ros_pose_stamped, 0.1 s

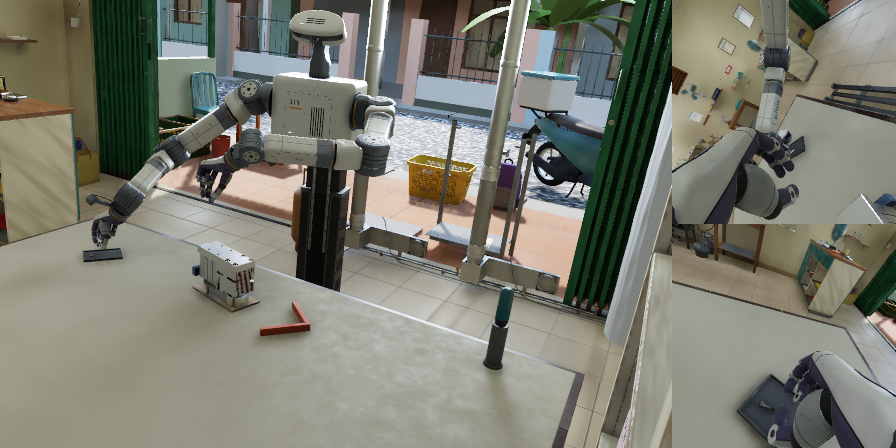R 540 -512 36, 23 -15 -96, -52 -86 1, 9, tips 17 30 106, 18 65 107, 6 43 74, -10 40 66, -22 39 60. L 528 -125 269, 19 -30 -94, 49 85 -18, 15, tips 15 -32 124, 23 -62 125, 6 -62 125, -10 -40 66, -22 -39 60. Base. Camera 1908 695 778, -90 -29 -34, -33 94 9
right_pose: {position: {x: 0.5396, y: -0.5124, z: 0.0355}, orientation: {x: 0.954, y: -0.266, z: 0.132, w: 0.041}}
right_gripper: {position: 0.0090}
right_thumb: {thumb_x: 0.0174, thumb_y: 0.0300, thumb_z: 0.1064}
right_index: {index_x: 0.0176, index_y: 0.0647, index_z: 0.1074}
right_middle: {middle_x: 0.0061, middle_y: 0.0434, middle_z: 0.0743}
right_ring: {ring_x: -0.0097, ring_y: 0.0399, ring_z: 0.0662}
right_little: {little_x: -0.0215, little_y: 0.0394, little_z: 0.0596}
left_pose: {position: {x: 0.5277, y: -0.1247, z: 0.2689}, orientation: {x: 0.241, y: 0.954, z: -0.125, w: 0.130}}
left_gripper: {position: 0.0154}
left_thumb: {thumb_x: 0.0155, thumb_y: -0.0320, thumb_z: 0.1242}
left_index: {index_x: 0.0234, index_y: -0.0624, index_z: 0.1251}
left_middle: {middle_x: 0.0064, middle_y: -0.0622, middle_z: 0.1253}
left_ring: {ring_x: -0.0100, ring_y: -0.0402, ring_z: 0.0664}
left_little: {little_x: -0.0216, little_y: -0.0394, little_z: 0.0596}
base: {forward: 0.0000, left: 0.0000, turn_left: 0.000}

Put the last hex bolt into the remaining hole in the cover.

right_pose: {position: {x: 0.5407, y: -0.5126, z: 0.0339}, orientation: {x: 0.961, y: -0.239, z: 0.136, w: 0.036}}
right_gripper: {position: 0.0069}
right_thumb: {thumb_x: 0.0174, thumb_y: 0.0307, thumb_z: 0.1062}
right_index: {index_x: 0.0182, index_y: 0.0605, index_z: 0.1065}
right_middle: {middle_x: 0.0061, middle_y: 0.0435, middle_z: 0.0738}
right_ring: {ring_x: -0.0098, ring_y: 0.0398, ring_z: 0.0662}
right_little: {little_x: -0.0214, little_y: 0.0391, little_z: 0.0589}
left_pose: {position: {x: 0.5280, y: -0.1246, z: 0.2689}, orientation: {x: 0.241, y: 0.954, z: -0.125, w: 0.130}}
left_gripper: {position: 0.0157}
left_thumb: {thumb_x: 0.0155, thumb_y: -0.0318, thumb_z: 0.1243}
left_index: {index_x: 0.0233, index_y: -0.0624, index_z: 0.1251}
left_middle: {middle_x: 0.0064, middle_y: -0.0628, middle_z: 0.1254}
left_ring: {ring_x: -0.0100, ring_y: -0.0403, ring_z: 0.0665}
left_little: {little_x: -0.0208, little_y: -0.0394, little_z: 0.0591}
base: {forward: 0.0000, left: -0.0002, turn_left: 0.000}
